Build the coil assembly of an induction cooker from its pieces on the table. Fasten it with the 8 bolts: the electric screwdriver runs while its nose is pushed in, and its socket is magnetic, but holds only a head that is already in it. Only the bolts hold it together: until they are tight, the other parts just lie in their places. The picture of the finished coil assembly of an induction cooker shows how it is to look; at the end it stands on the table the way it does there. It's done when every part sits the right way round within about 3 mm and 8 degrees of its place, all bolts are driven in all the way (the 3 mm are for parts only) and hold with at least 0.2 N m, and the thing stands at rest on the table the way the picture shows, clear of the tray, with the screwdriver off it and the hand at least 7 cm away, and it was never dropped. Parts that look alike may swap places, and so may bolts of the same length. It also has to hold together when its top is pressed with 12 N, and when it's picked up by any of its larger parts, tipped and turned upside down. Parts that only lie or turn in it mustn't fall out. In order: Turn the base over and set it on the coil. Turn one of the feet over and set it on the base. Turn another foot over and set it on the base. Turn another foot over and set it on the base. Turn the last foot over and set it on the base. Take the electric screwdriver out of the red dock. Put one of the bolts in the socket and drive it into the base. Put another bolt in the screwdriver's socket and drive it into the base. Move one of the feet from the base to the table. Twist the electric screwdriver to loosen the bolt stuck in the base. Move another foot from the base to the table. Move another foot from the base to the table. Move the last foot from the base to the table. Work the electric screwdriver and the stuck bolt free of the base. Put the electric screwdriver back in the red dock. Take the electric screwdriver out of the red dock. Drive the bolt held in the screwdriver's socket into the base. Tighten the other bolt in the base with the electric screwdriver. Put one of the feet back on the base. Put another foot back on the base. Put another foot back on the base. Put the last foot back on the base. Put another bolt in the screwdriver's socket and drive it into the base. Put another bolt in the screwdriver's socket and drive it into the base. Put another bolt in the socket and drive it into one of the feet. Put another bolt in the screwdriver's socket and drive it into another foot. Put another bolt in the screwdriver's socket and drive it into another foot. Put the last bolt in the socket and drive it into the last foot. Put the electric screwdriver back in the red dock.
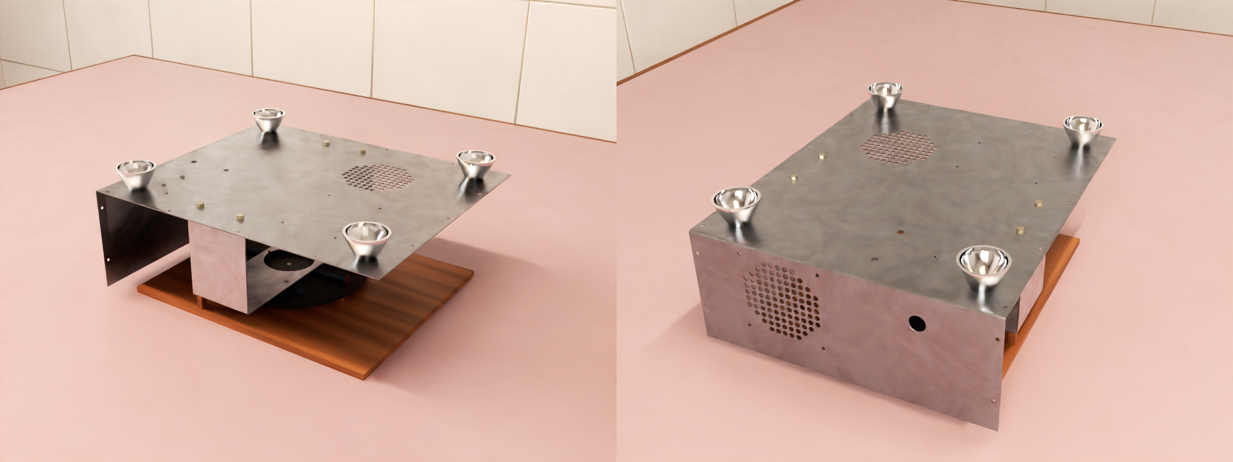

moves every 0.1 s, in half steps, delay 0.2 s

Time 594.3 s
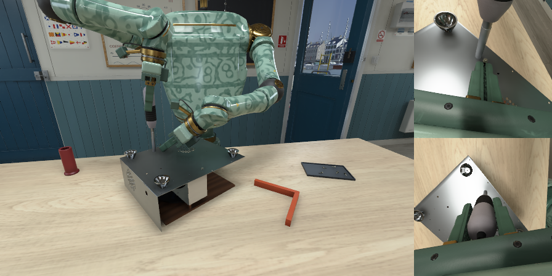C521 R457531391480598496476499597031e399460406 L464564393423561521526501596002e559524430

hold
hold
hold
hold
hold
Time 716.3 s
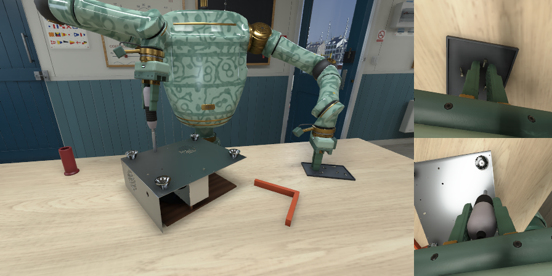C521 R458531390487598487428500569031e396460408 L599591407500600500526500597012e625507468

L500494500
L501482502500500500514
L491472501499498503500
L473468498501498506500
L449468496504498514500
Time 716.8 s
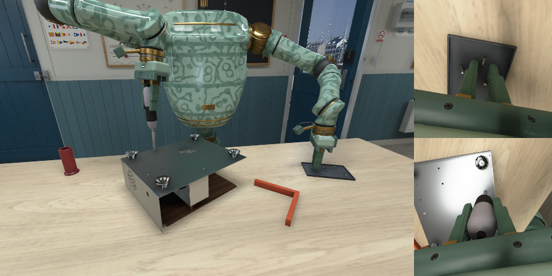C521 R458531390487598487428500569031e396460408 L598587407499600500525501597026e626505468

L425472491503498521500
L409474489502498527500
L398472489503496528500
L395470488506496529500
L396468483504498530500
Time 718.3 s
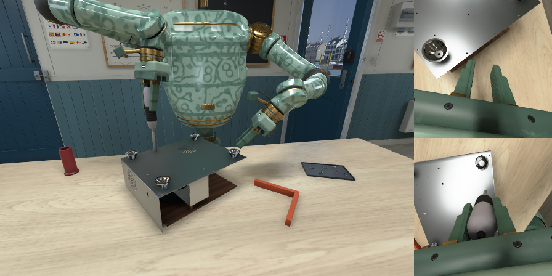C521 R458531390487598487428500569031e396460408 L518560396428569508515504599026e606518448

L401466487504498530500
L400470488504498530500
L398476489507498531500
L398480489507496531500
L402488489506496529500
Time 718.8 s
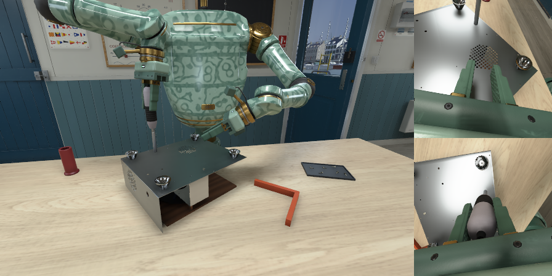C521 R458531390487598487428500569031e396460408 L493553393413547510512502599026e589526441

L410494491505498527500
L424500494503498521500
L436506499501498513500
L451510499501498506500
L463508501
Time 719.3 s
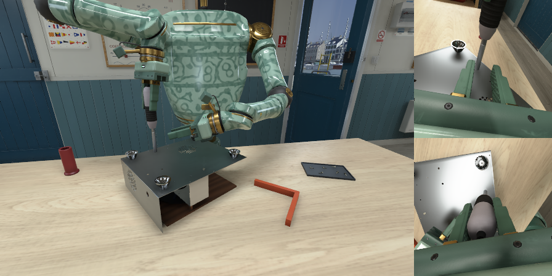C521 R458531390487598487428500569031e396460408 L468552391404526510511500599026e568533440

L478504502
L491502501
hold
hold
hold
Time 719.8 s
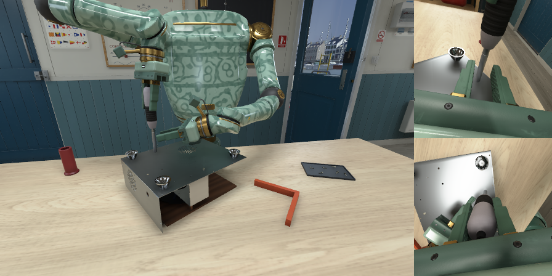C521 R458531390487598487428500569031e396460408 L464552390404526510510500599026e564533440

hold
hold
hold
hold
hold
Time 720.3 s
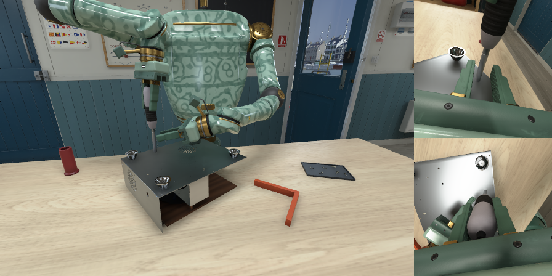C521 R458531390487598487428500569031e396460408 L464552390404526510510500599026e564533440

hold
hold
hold
hold
hold
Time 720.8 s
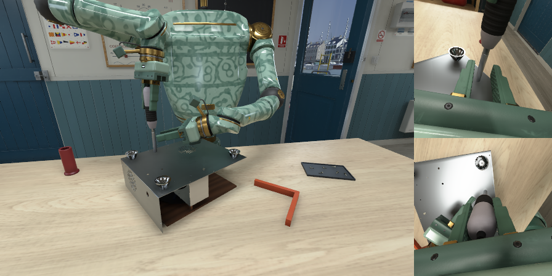C521 R458531390487598487428500569031e396460408 L464552390404526510510500599026e564533440

hold
hold
hold
hold
hold
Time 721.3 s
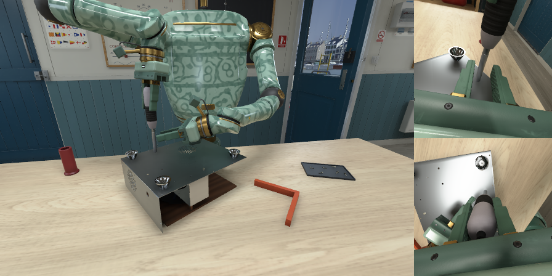C521 R458531390487598487428500569031e396460408 L464552390404526510510500599026e564533440

hold
hold
hold
hold
hold
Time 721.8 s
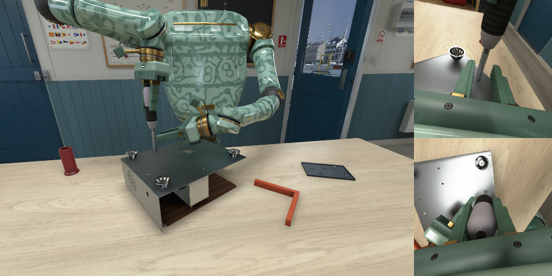C521 R458531390487598487428500569031e396460408 L464552390404526510510500599026e564533440

hold
hold
hold
hold
hold
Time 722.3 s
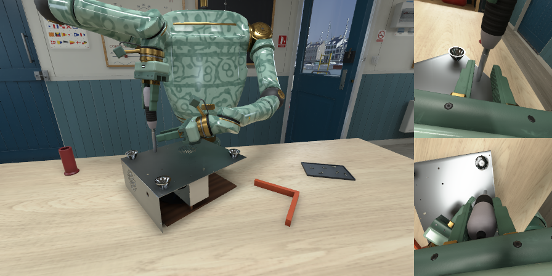C521 R458531390487598487428500569031e396460408 L464552390404526510510500599026e564533440

hold
hold
hold
hold
hold
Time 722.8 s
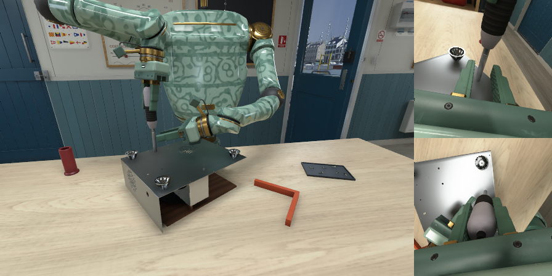C521 R458531390487598487428500569031e396460408 L464552390404526510510500599026e564533440

hold
hold
hold
hold
hold
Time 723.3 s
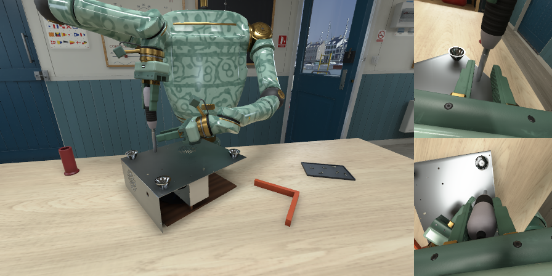C521 R458531390487598487428500569031e396460408 L464552390404526510510500599026e564533440

hold
hold
hold
hold
L494500501
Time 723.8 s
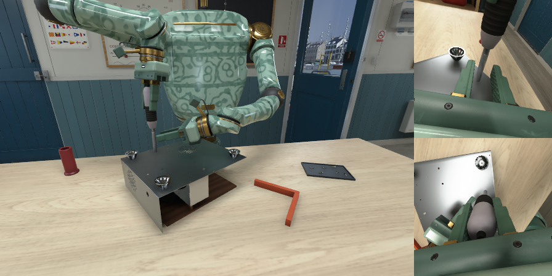C521 R458531390487598487428500569031e396460408 L464552390404526510510500599026e564533440

L487502501
L480504502
L476506503
L474506504
L474506504498500501500
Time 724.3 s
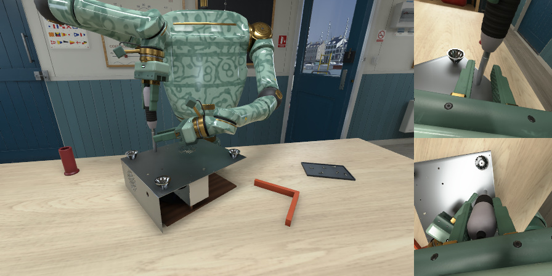C521 R458531390487598487428500569031e396460408 L460553391404526510510499599026e560533439

L477504504
L482504501
L491502501
hold
hold
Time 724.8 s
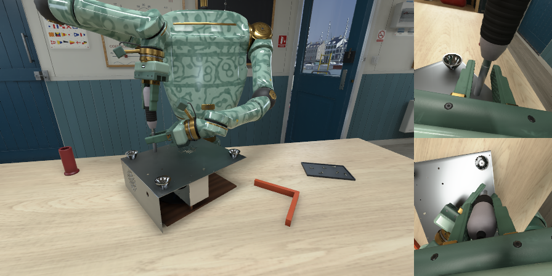C521 R458531390487598487428500569031e396460408 L454555391404525510510500599026e555533439

hold
hold
hold
hold
hold
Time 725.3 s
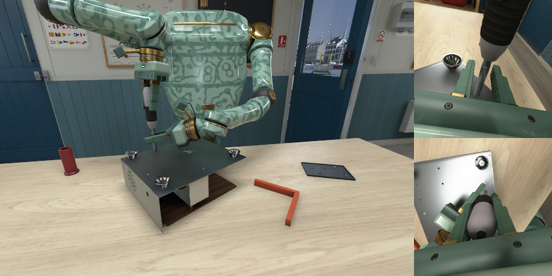C521 R458531390487598487428500569031e396460408 L455555391404525510510500599026e556533439

hold
hold
hold
hold
hold
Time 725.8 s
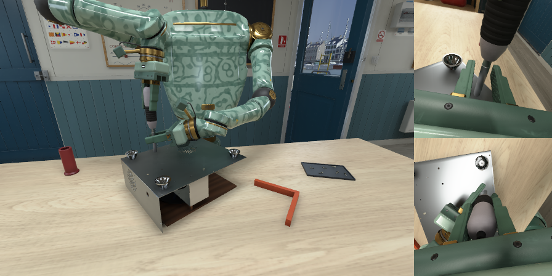C521 R458531390487598487428500569031e396460408 L455555391404525510510500599026e556533439

hold
hold
hold
hold
hold
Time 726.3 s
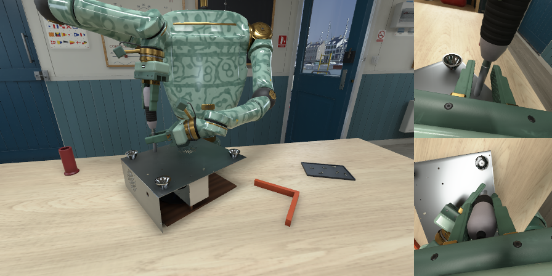C521 R458531390487598487428500569031e396460408 L455555391404525510510500599026e556533439

hold
hold
L498500501500500500474
hold
hold
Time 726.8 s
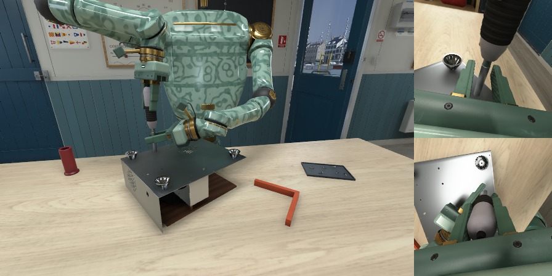C521 R458531390487598487428500569031e396460408 L454555391404525510510500599024e555533439

R500502500
hold
hold
hold
hold
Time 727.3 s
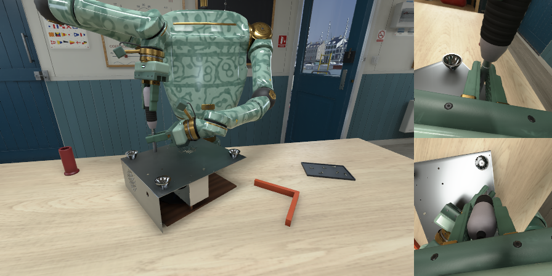C521 R458531390487598487428500569031e396460408 L454555391404525510510500599010e555533439

hold
hold
hold
hold
hold
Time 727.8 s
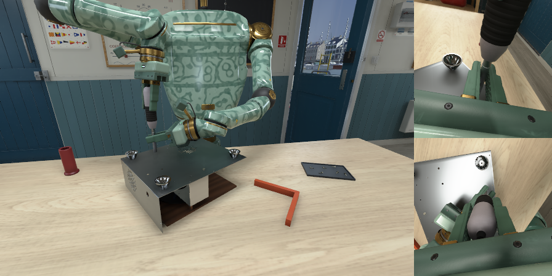C521 R458531390487598487428500569031e396460408 L454555391404525510510500599010e555533439

hold
hold
hold
hold
hold
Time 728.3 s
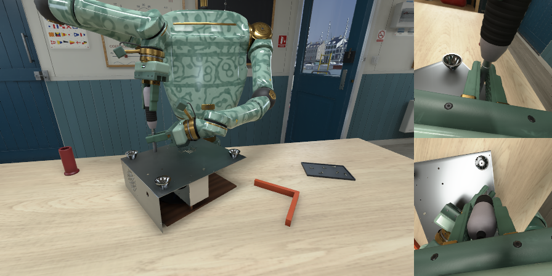C521 R458531390487598487428500569031e396460408 L454555391404525510510500599010e555533439

hold
hold
hold
hold
hold
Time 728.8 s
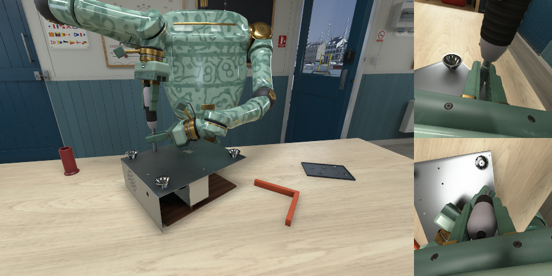C521 R458531390487598487428500569031e396460408 L454555391404525510510500599010e555533439

L500498500500498500500
L500498500500492500500
L500498500500490500500
L500498500500490500500
L500498500500490500500
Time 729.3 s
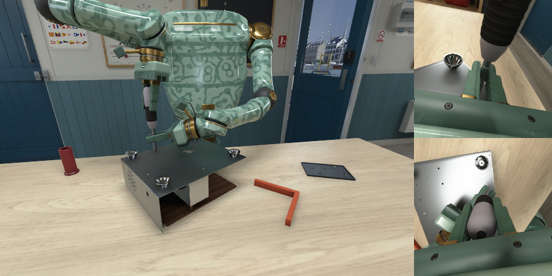C521 R458531390487598487428500569031e396460408 L454555391403526505505500600010e557534440

hold
hold
hold
hold
Le492506507
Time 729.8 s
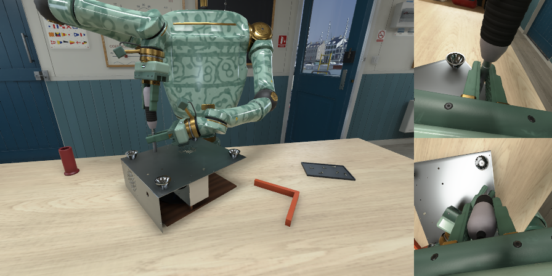C521 R458531390487598487428500569031e396460408 L454555391403526501501500600010e558535442

hold
hold
hold
hold
hold
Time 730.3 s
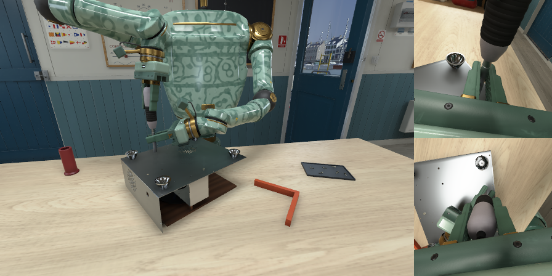C521 R458531390487598487428500569031e396460408 L454555391403526501501500600010e557535443

hold
hold
hold
hold
hold
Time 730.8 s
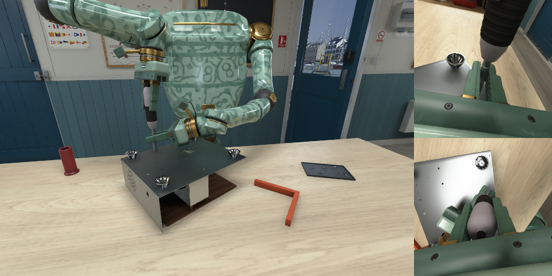C521 R458531390487598487428500569031e396460408 L454555391403526501501500600010e557535442

hold
hold
hold
hold
hold
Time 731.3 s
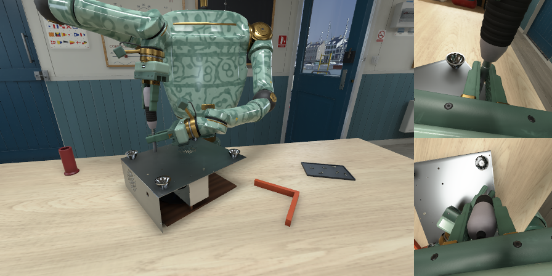C521 R458531390487598487428500569031e396460408 L454555391403526501501500600010e557535442

hold
hold
hold
hold
hold
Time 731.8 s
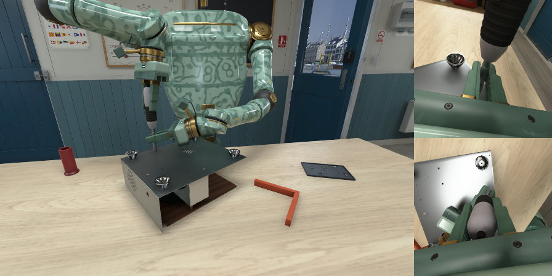C521 R458531390487598487428500569031e396460408 L454555391403526501501500600010e557535442

hold
hold
hold
hold
hold
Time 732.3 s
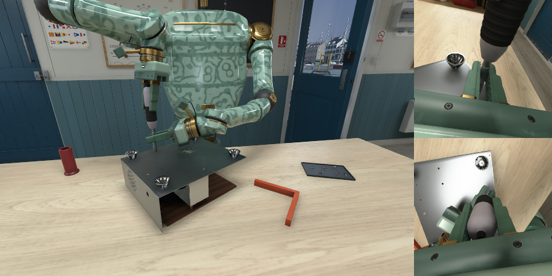C521 R458531390487598487428500569031e396460408 L454555391403526501501500600010e557535442

hold
hold
hold
hold
hold
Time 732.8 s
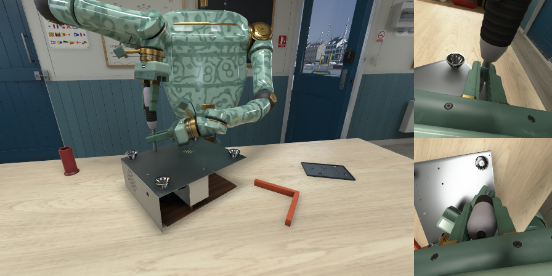C521 R458531390487598487428500569031e396460408 L454555391403526501501500600010e557535443

hold
hold
hold
hold
L500500500
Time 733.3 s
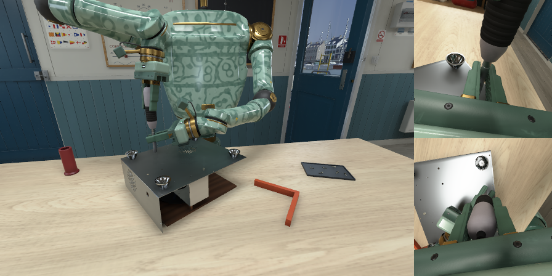C521 R458531390487598487428500569031e396460408 L454555391403526501501500600010e557535442

L500500500500496500500
L500500500500490500500
L501500497500486500500
L501500497500486500500
hold
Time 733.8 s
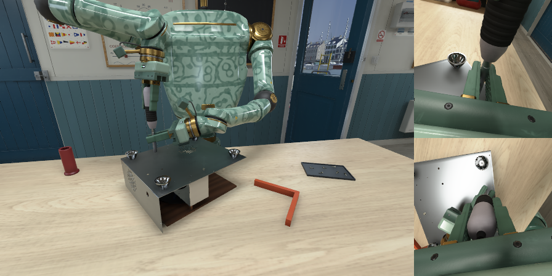C521 R458531390487598487428500569031e396460408 L454555391404526495495500600010e559537444

hold
hold
hold
hold
hold
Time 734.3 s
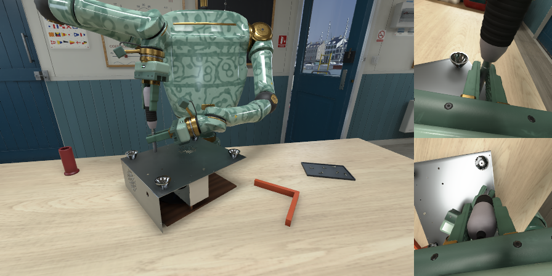C521 R458531390487598487428500569031e396460408 L454555390404526492491500600010e559537445

hold
hold
hold
hold
hold
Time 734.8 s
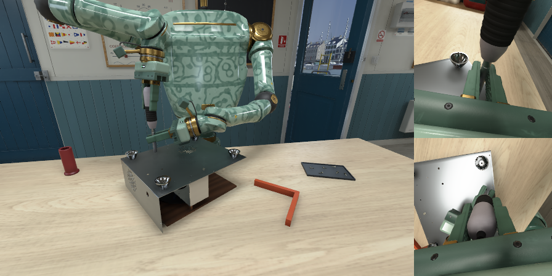C521 R458531390487598487428500569031e396460408 L454555390404526492492500600010e559537445

hold
hold
hold
hold
hold
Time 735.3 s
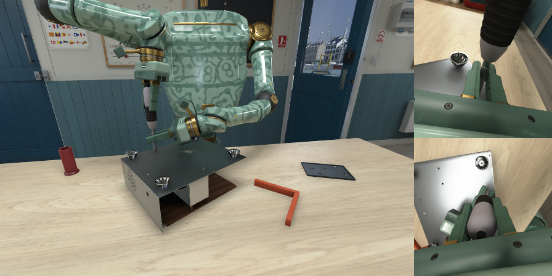C521 R458531390487598487428500569031e396460408 L454555390404526492491500600010e559537445

hold
hold
hold
hold
hold
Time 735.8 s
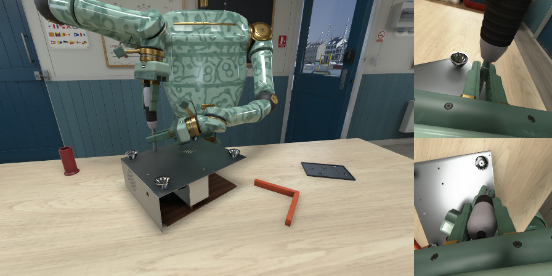C521 R458531390487598487428500569031e396460408 L454555390404526492491500600010e559537445

L500500500500496500500
L500500500500492500500
L500500500500490500500
L502500499500488500500
L502500499500488500500
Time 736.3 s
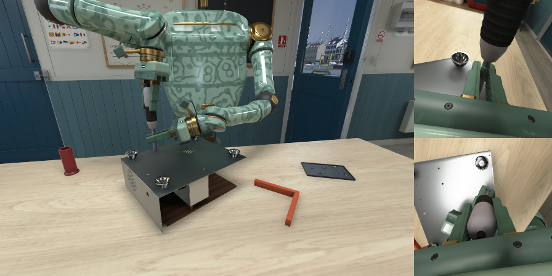C521 R458531390487598487428500569031e396460408 L454555390404526487486500599010e560538446

L502500499498488501500
L500500500498490501500
L500500500
hold
hold
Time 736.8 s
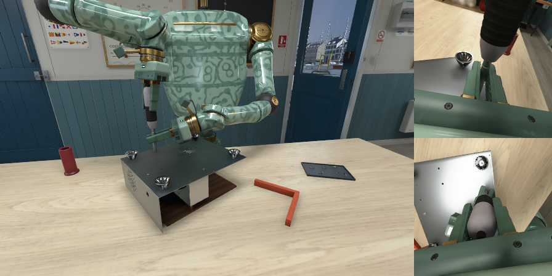C521 R458531390487598487428500569031e396460408 L455555390406526478478500597010e561540449

hold
hold
hold
hold
hold
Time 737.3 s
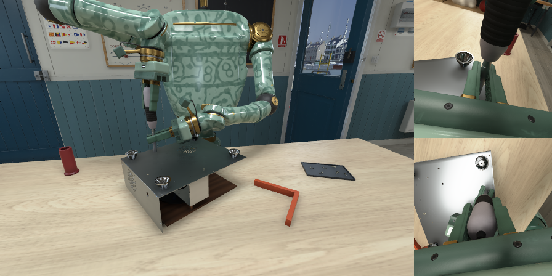C521 R458531390487598487428500569031e396460408 L455555390406526478478500597010e561540449

hold
hold
hold
hold
hold
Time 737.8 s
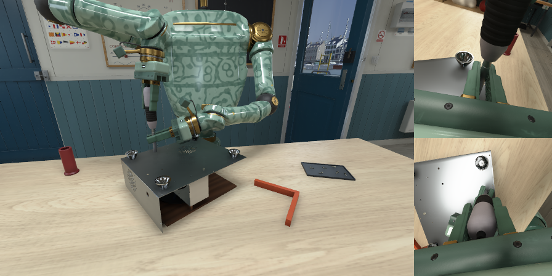C521 R458531390487598487428500569031e396460408 L455555390406526478478500597010e561540449

hold
hold
hold
hold
hold
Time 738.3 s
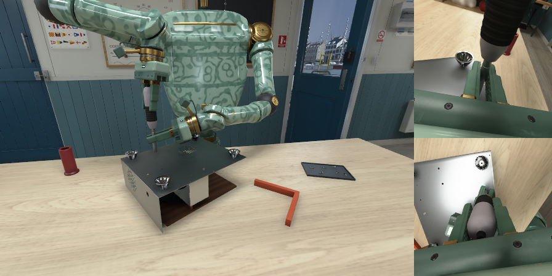C521 R458531390487598487428500569031e396460408 L455555390406526478478500597010e561540449

L500500500500498500500
L500500500500492500500
L502500499500488500500
L502500499500490500500
L500500500500490500500
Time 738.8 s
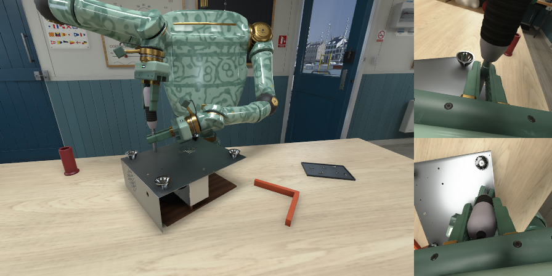C521 R458531390487598487428500569031e396460408 L455555389407526473472500596010e562541450

L500498500500488500500
L500498500498488501500
L500498500498490501500
L500498500500492500500
L500498500500494500500
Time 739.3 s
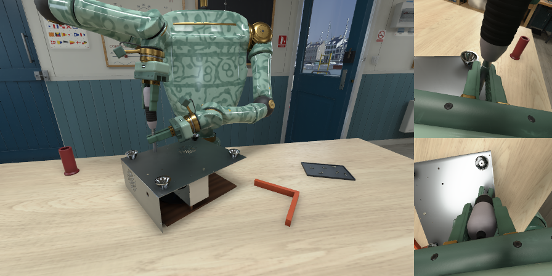C521 R458531390487598487428500569031e396460408 L455555389410526464463500593010e559544455

hold
hold
hold
Le492504507
hold
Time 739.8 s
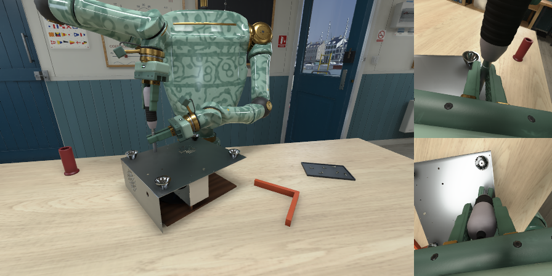C521 R458531390487598487428500569031e396460408 L455555389411526462460500592010e558545457

hold
hold
hold
hold
hold
